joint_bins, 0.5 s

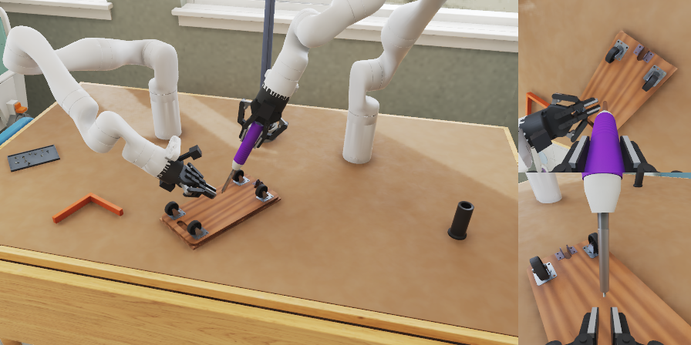R joints -30 74 -65 102 19 39 84, 438 -61 72, -26 72 -64, 94 33 -1, 12. L joints -29 33 -82 115 36 39 112, 394 55 232, 15 -41 -90, 3 91 -41, 37. Camera 1430 303 868, -80 -18 -57, -22 98 0

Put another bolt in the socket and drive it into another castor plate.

109 95 140 140 103 140 84 58 172 103 152 90 94 209 134 80
